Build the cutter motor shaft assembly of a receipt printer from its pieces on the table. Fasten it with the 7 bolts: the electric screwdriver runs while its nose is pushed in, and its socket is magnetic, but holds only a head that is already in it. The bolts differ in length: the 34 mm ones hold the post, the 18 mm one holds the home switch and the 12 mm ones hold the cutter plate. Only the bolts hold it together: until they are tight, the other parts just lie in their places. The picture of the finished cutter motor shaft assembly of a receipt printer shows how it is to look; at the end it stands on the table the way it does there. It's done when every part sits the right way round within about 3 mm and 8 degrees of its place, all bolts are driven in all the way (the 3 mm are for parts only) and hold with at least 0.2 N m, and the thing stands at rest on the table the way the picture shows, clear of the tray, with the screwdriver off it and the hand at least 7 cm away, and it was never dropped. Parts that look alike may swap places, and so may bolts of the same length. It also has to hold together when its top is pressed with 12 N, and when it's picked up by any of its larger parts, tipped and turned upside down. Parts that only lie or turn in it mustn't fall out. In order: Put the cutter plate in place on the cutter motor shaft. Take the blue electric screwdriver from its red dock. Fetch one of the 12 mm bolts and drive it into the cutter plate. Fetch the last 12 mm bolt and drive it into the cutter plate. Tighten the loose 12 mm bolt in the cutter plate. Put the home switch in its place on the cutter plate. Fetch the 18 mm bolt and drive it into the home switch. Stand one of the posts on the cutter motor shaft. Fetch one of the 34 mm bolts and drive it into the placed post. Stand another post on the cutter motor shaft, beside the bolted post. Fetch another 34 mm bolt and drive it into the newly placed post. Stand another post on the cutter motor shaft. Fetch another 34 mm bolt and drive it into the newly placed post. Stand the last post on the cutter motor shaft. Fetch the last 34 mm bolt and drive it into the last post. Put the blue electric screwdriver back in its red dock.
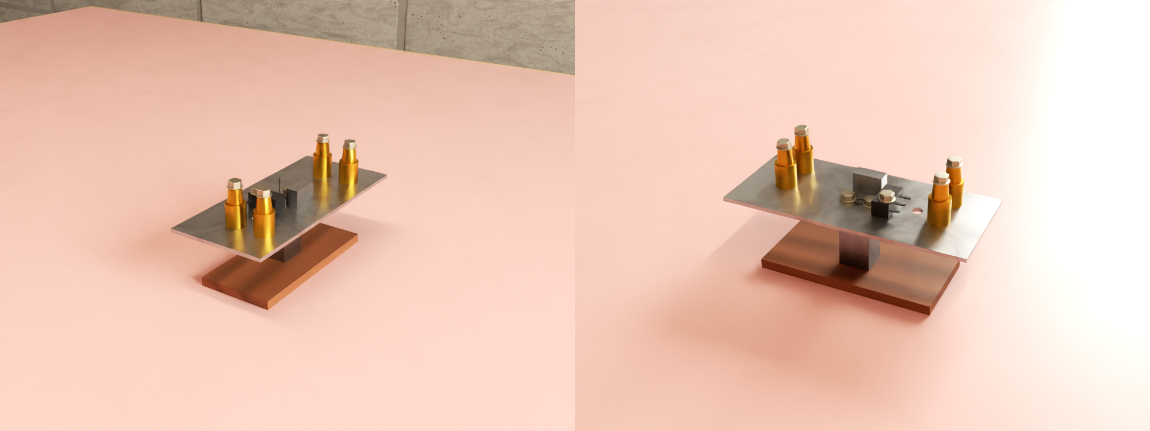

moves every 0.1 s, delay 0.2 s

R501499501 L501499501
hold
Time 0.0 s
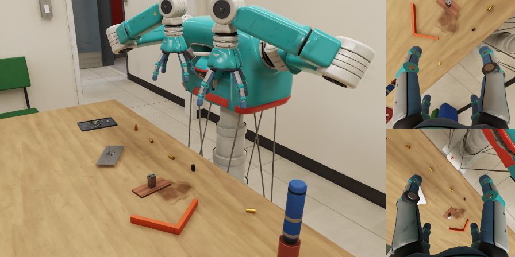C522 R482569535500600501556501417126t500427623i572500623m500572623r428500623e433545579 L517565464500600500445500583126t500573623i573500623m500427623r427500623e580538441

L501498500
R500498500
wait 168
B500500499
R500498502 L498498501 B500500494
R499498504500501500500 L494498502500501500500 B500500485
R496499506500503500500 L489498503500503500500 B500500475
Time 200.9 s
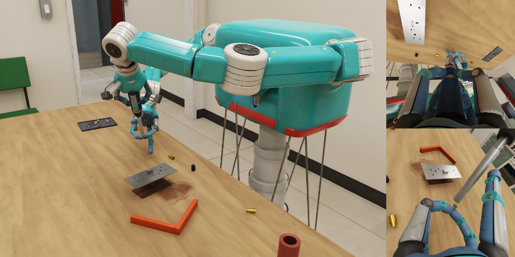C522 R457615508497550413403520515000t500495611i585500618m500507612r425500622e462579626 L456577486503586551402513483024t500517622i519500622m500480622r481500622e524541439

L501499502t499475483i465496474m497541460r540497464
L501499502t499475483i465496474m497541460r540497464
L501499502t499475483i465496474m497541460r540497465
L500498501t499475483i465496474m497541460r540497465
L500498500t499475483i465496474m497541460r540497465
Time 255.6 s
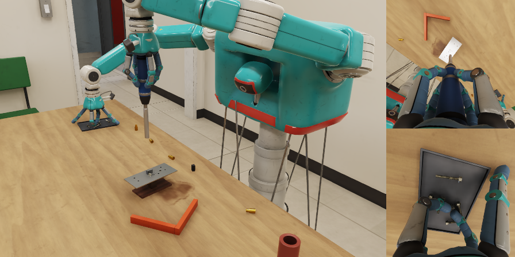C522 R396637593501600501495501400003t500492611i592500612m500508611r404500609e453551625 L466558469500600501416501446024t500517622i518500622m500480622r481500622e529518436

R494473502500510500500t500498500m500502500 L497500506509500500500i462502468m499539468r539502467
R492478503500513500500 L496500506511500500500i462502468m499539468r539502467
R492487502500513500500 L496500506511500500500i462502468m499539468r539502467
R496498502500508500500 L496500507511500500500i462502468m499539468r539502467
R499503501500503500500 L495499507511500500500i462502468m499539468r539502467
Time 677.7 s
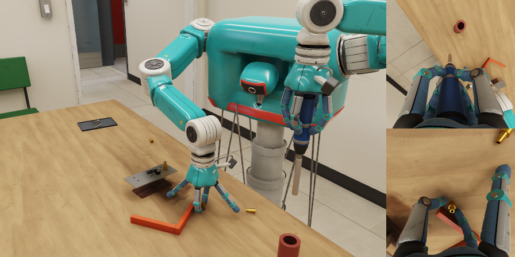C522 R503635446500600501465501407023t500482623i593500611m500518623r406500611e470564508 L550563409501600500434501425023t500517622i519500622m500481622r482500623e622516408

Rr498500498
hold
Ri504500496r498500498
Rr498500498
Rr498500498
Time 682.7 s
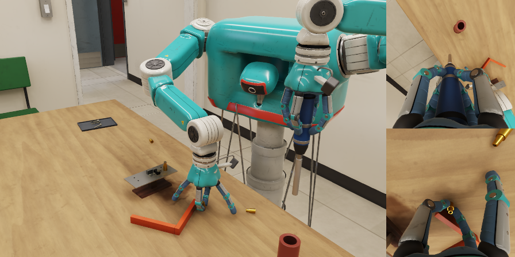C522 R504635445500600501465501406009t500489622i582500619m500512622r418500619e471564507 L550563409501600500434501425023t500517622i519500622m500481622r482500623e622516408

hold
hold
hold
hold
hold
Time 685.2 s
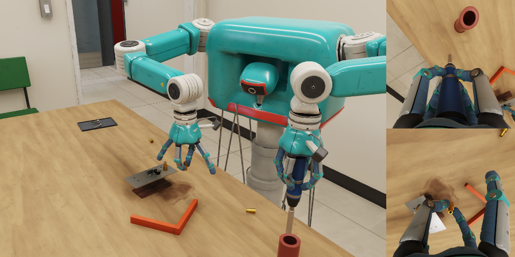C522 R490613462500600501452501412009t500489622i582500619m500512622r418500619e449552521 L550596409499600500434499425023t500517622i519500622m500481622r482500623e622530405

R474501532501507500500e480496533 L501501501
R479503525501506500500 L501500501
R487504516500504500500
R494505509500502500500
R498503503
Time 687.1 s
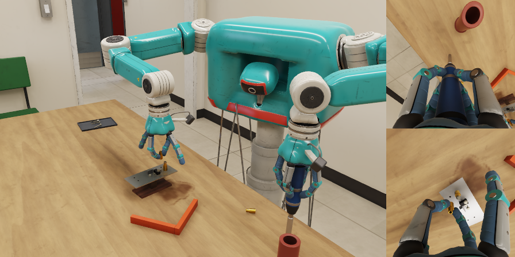C522 R473616482501600501438501422009t500489622i582500619m500512622r418500619e435552543 L550599409499600500434499425023t500517622i519500622m500481622r482500623e622532405

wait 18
R501503501
R501510502499501500500
R501513502
R500512501
R500508500
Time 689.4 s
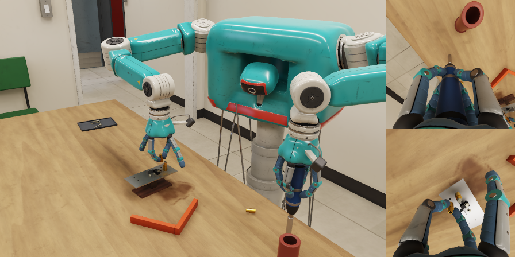C522 R473619482501600500437501422009t500489622i582500619m500512622r418500619e435553543 L550599409499600500434499425023t500517622i519500622m500481622r482500623e622532405

R500503501
R500500501
R500500501 Li460501465
Li460501465
R501499501
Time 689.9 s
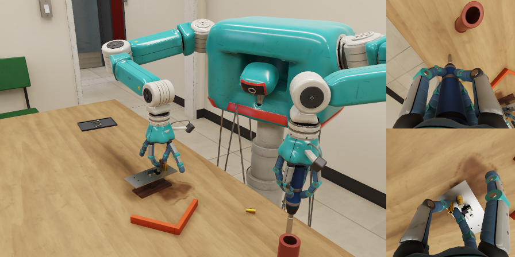C522 R473622482501600500437501422009t500489622i582500619m500512622r418500619e435556543 L550599409499600500434499425023t500517622i519500622m500481622r482500623e622532405

R501499500
hold
R501499501
Lr541501464
R500499501t500502499m500498499 Lr541501464
Rt500499500m500501500 Lr541501464
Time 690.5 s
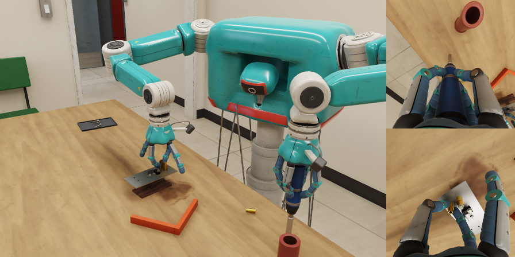C522 R473623483501600500437501422009t500489622i582500619m500512622r418500619e436556543 L550599409499600500434499425023t500517622i519500622m500481622r482500623e622532405

Rt500498500m500502500 Lr541501464
Rt500496500m500504500 Lt500472480i462501468m500537469r538501466
Rt500496500i502500499r498500499 Lr538501466
Rt500496501i508500495m500502501r492500495 Lr538501466
Ri511500493m500502501r490500493 Lr538501466
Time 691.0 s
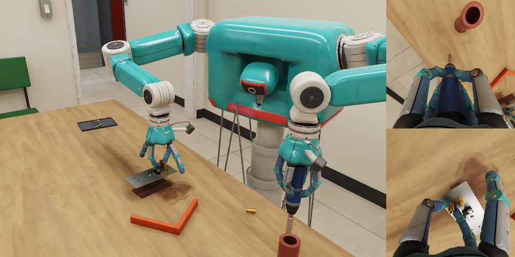C522 R473623483501600500437501422012t500488622i582500619m500513622r418500619e436556543 L550599409499600500434499425020t500516622i517500621m500482621r484500622e622532405

Ri511500492r491500494 Lr538501466
Ri508500494m500501501r492500494 Lr538501466
Ri504500496m500501501r494500495 Lr538501466
Lr538501466
Ri503500497 Lr538501466
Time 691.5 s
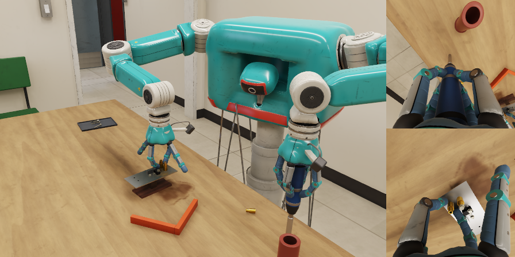C522 R473623483501600500437501422018t500484623i593500612m500516622r408500612e436556543 L550599409499600500434499425020t500516622i517500621m500482621r484500622e622532405

Rr498500498 Lr538501466
Ri503500497 Lr538501466
Ri503500497 Lr538501466
Rr497500497 Li462501468r538501466
Li462501468r538501466
Li462501468r538501466
Rr498500498 Li462501468r538501466
Li462501468r538501466
Li462501468r538501466
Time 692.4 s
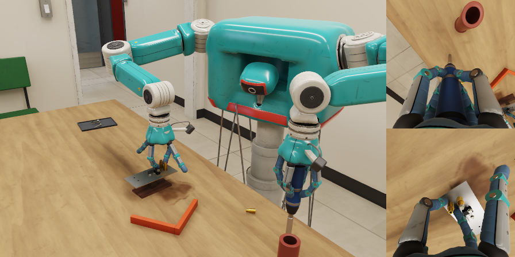C522 R473623483501600500437501422019t500484623i592500612m500517623r406500610e436556543 L550599409499600500434499425020t500516622i517500621m500482621r484500622e622532405

Li462501468r538501466
Li462501468r538501466
Li462501468r538501466
Li462501468r538501466
Li462501468r538501466
Lt500472479i462501468r538501466
Li462501468r538501466
Li462501468r538501466
Li462501468r538501466
Li462501468r538501466
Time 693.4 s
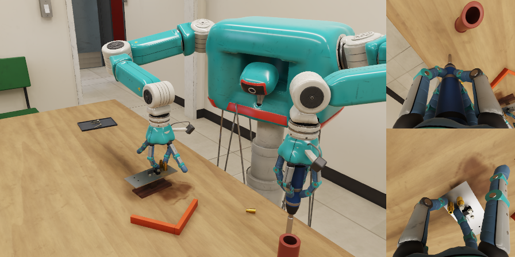C522 R473623483501600500437501422019t500484623i592500612m500517623r406500611e436556543 L550599409499600500434499425020t500516622i517500621m500482621r484500622e622532405

Li462501468r538501466
Li462501468r538501466
Li462501468r538501466
Li462501468r538501466
Li462501468r538501466
Li462501468r538501466
Li462501468r538501466
Li462501468r538501466
Li462501468r538501466
Li462501468r538501466
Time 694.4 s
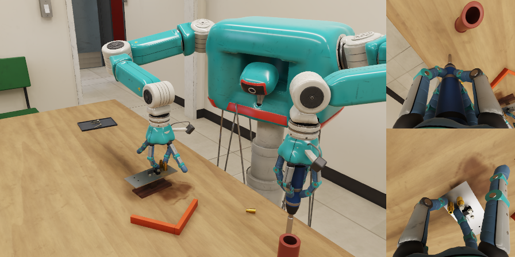C522 R473623483501600500437501422019t500484623i592500612m500517623r406500611e436556543 L550599409499600500434499425020t500516622i517500621m500482621r484500622e622532405

Li462501468r538501466
Li462501468r538501466
Li462501468r538501466
Li462501468r538501466
Li462501468r538501466
Li462501468r538501466
Li462501468r538501466
Li462501468r538501466
Li462501468r538501466
Li462501468r538501466
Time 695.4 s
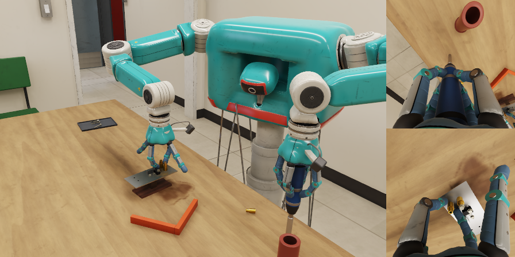C522 R473623483501600500437501422019t500484623i592500612m500517623r406500611e436556543 L550599409499600500434499425020t500516622i517500621m500482621r484500622e622532405

Li462501468r538501466
Li462501468r538501466
Li462501468r538501466
Li462501468r538501466
Li462501468r538501466
Li462501468r538501466
Li462501468r538501466
R500492501 L500493500i462501468r538501466
R500485501 L500485500i462501468r538501466
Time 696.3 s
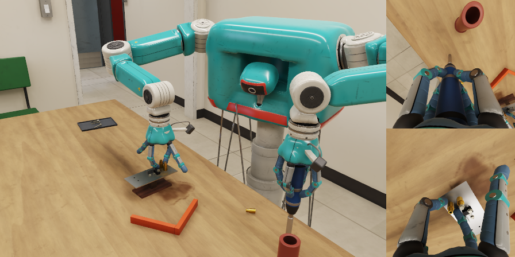C522 R473623483501600500437501422019t500484623i592500612m500517623r406500611e436556543 L550599409499600500434499425020t500516622i517500621m500482621r484500622e622532405

R501478500 L500481500i462501468r538501466
R502475500 L500485501i462501468r538501466
R502479500 L500490501i462501468r538501466
R501486501 Li462501468r538501466
R500492501 Li462501468r538501466
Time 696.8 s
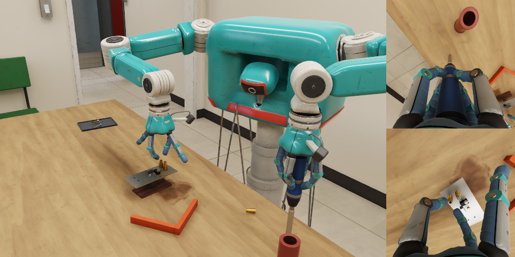C522 R474614482501600500437501422019t500484623i592500612m500517623r406500611e435552543 L550594409499600500434499425020t500516622i517500621m500482621r484500622e623530405

Li462501468r538501466
Li462501468r538501466
Li462501468r538501466
Li462501468r538501466
R501498501 Li462501468r538501466 B500500498
R499498503500501500500 L497497501i462501468r538501466 B500500488
R495498510500503500500 L488497502500503500500i462501468r538501466 B500500471
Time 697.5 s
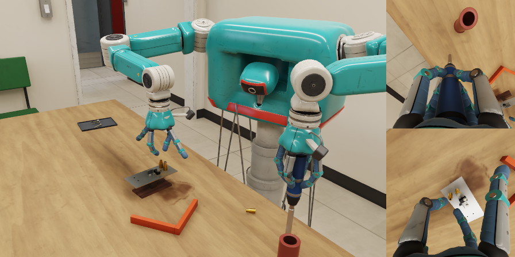C522 R473612482501600500437501422019t500484623i592500612m500517623r406500611e435550543 L550594409499600500434499425020t500516622i517500621m500482621r484500622e623530405

R491499519500505500500 L476497506500506500500i462501468r538501466e476500498 B500499454
R490499523500506500500e493495522 L471497508500506500500i462502468r538501466 B500498446
R492499519500505500500 L477498507500505500500i462502468r538501466 B500496447
R496498510 L490497505i462502468r538501466 B500494455
R500499499500499500500 L505499502500498500500i462502468r538502466 B500492472
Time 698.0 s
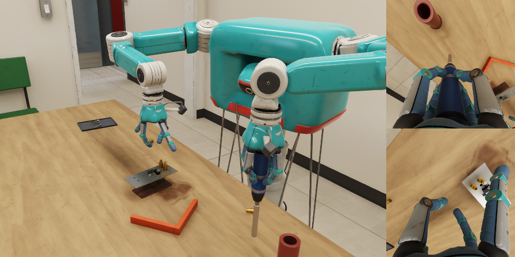C522 R466612500501600500424501435019t500484623i592500612m500517623r406500611e436549565 L528594414499600501421500438020t500516622i517500621m500482621r484500622e599530399

R502498487500496500500 L516497496500495501500i462502468r538502466
R505498482500494500500 L523497493500494501500i462502468r538502466
R506498485500495501500 L522497495500495500500i462502468r538502466
R503498491500497501500 L513498498500497500500i462502468r538502466
R500499496500498500500 L505498499i462502468r538502466
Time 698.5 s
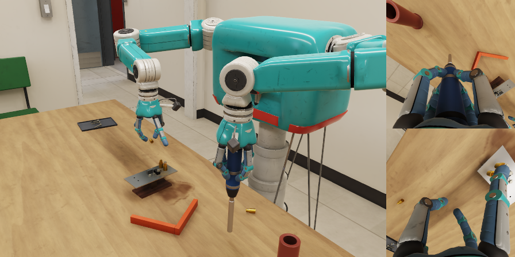C522 R463612506501600500420501440019t500484623i592500612m500517623r406500611e440549574 L520594416498600501418499443020t500516622i517500621m500482621r484500622e590529395

L503497500i462502468r538502466
R502498500 Li462502468r538502466
Li462502468r538502466
L501498500i462502468r538502466
Li462502468r538502466
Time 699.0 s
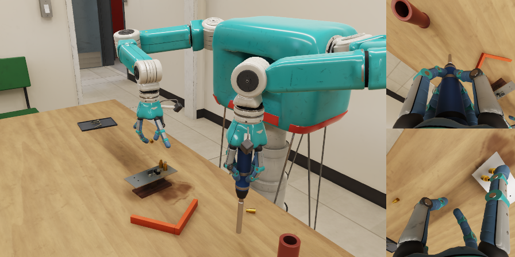C522 R464612503501600500422501437019t500484623i592500612m500517623r406500611e440549571 L524593415498600501419499441020t500516622i517500621m500482621r484500622e593529395

L501497501i462502468r538502466 B500500500
Rt500498500m500502500 Li462502468r538502466
Rt500487504m500513504 L500497501i462502468r538502466
Rt500468505m500532505 Li462502468r538502466
Rt500456502i502500498m500547501 Li462502468r538502466
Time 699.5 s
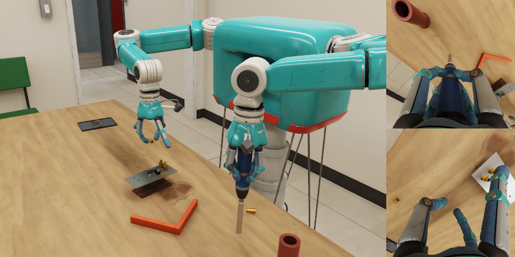C522 R464612503501600500422501437020t500483623i592500612m500517623r406500611e440549571 L524594415498600501419499441020t500516622i517500621m500482621r484500622e593529395

Rt500458497m500545496 Li462502468r538502466
Rt500471495 Li462502468r538502466
Rt500485496i502500498 Li462502468r538502466
Li462502468r538502466
Li462502468r538502466
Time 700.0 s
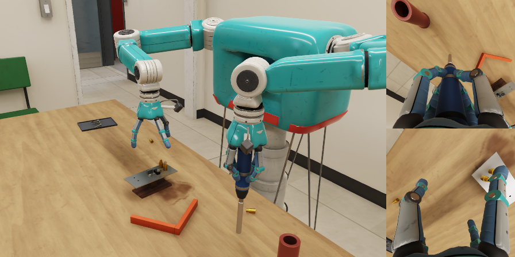C522 R464612503501600500422501437120t500433625i591500613m500566625r406500611e440549571 L524594415498600501419499441020t500516622i517500621m500482621r484500622e593529395

Li462502468r538502466
Ri504500497m500501500 Li462502468r538502466
Li462502468r538502466
Li462502468r538502466
Ri503500497r497500497 Li462502468r538502466
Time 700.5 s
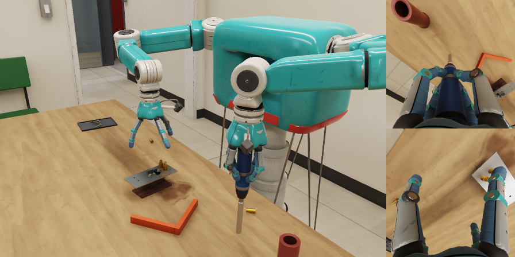C522 R464612503501600500422501437126t500427623i590500614m500572623r406500611e440549571 L524594415498600501419499441020t500516622i517500621m500482621r484500622e593529395

Ri503500497 Li462502468r538502467
Ri503500497 Li462502468r538502467
R500498502500499500500t500505500m500495500r498500498 L500497502i462502468r538502466
R495499507500495500500t500512500m500488500 L494494506501500500500i462502468r538502466
R489500515500491500500t500512500m500488500 L487491512503500500500i462502468r538502467
R480502526500484500500t500510500m500489500 L478486521505500500500i462502468r538502467
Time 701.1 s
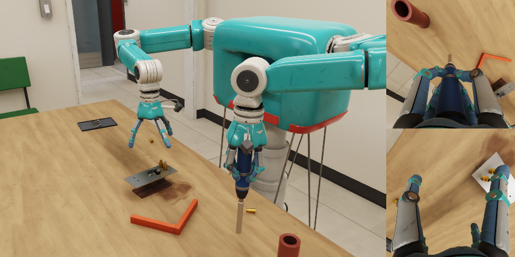C522 R464612503501600500423501437126t500428623i593500612m500572623r406500611e440549571 L524594415498600501419499441020t500516622i517500621m500482621r484500622e593529395

R473503535500478500500t500507500m500489500 L471482528507500501500i462502468r538502467
R469503540500475500500t500506500m500489500 L467479531508500501500i462502468r538502467
R468503542500474500500t500505500m500489500 L466479532508499500500i462502468r538502467
R467503543500473500500t500506499m500489499 L465480533508499500500i462502468r538502467
R467503543500472500500t500507499m500488496 L465480534508500501500i462502468r538502467
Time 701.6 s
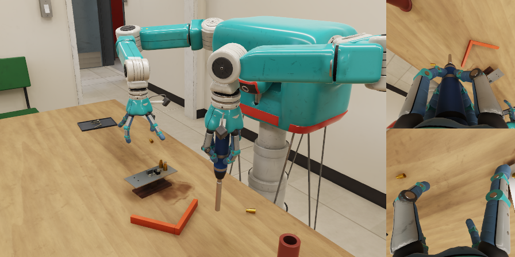C522 R452614518501600500447501415097t500444624i593500611m500554623r407500611e439547588 L511587427498599511419505441020t500516622i517500621m500482621r484500622e580529397

R467503542500473500500t500508500m500488493e509487536 L466479534508500501500i462502468r538502467
R467504541500473501500t500508500m500486489 L466479534508500500500i462502468r538502467
R466505541500473501500t500508498m500488491 L465480534508500500500i462502468r538502467
R467504541501473500500t500508496m500489495 L465480533508500501500i462502468r538502467
R467503541501473500500t500509493m500489498 L466479532509499501500i462502468r538502467
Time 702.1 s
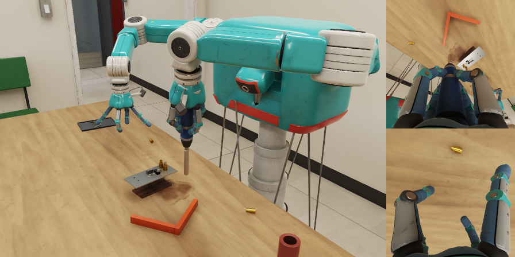C522 R434617541500600500495500400068t500454623i593500611m500536617r407500611e444541610 L491577446498596526420514442020t500516622i517500621m500483621r484500622e560528406

R467502541500472500500t500512490m500488499 L466479533509499501500i462502468r538502467
R466503543500472500500t500512492m500487500 L465479533508500501500i462502468r538502467
R466505544500473501500t500509495m500488500 L466480531507500501500i462502468r538502467
R467505544500473501500t500506498m500494500 L470481528507499500500i462502468r538502467
R468504541500473500500t500505499m500495499 L477485523506499500500i462502468r538502467
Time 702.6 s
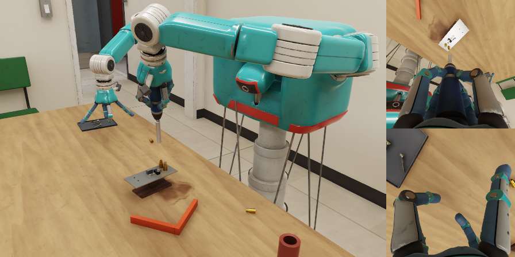C522 R415620563501600501545500411036t500470613i593500611m500519612r407500611e449539622 L472567464498591541420523445020t500516622i517500621m500483621r484500622e542528421

R472505535500476500500t500505499 L484489516504500501500i462502468r538502467
R479507527500481500500t500509500e499503499 L490492510502500501500i462502468r538502467
R487508517500488501500t500506500 L496494505i462502468r538502467
R494508509500494501500t500505497i501500499m500491494r498500499 Li462502468r538502467
R499505504t500510492i499500501m500482485r501500500 L501499500i462502468r538502467
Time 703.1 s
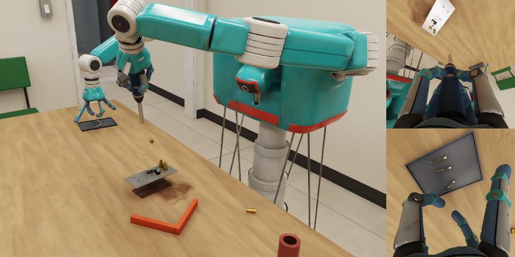C522 R399624583501600500579499439019t500479611i594500611m500511611r407500611e451540625 L460561475497587550420528447020t500516622i517500621m500483621r484500622e532526436

Rt500515487i497500503m500476477r504500503 Li462502468r538502467
Rt500512492i495500504m500484485r505500504 Li462502468r538502467
Rt500507497i495500504m500492495r505500504 Li462502468r538502467
Rt500505499i495500504m500495498r505500504 Li462502468r538502467
Rt500497505i502500498m500511508r497500498 L501497501501500500500i462502468r538502467
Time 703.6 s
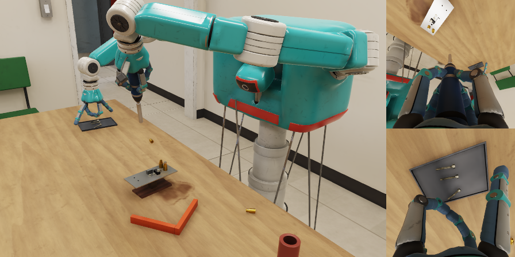C522 R398627586500600500582500443000t500489605i591500613m500499602r409500613e451541624 L459561476497587550420528447020t500516622i517500621m500483621r484500622e531526437

Rt500500505i508500493m500511507r492500493 Li462502468r538502467
Rr493500495 L501497500i462502468r538502467
Ri507500494 Li462502468r538502467
Rr497500497 Li462502468r538502467
Li462502468r538502467
